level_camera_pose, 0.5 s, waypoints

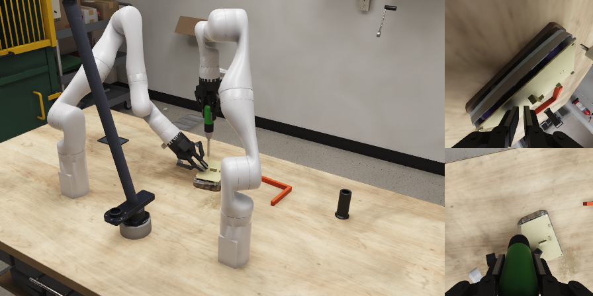R -34 680 1648, 0 100 2, 74 1 -67, 36. L -59 855 1553, 71 67 -22, 66 -52 54, 12. Camera 917, 1 45 89, 100 -2 0
R491670662500600502574501433036 L485714638571567478566448554012

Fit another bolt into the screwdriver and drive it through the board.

R492671661500600502574501433026 L485715639571567479566447554012
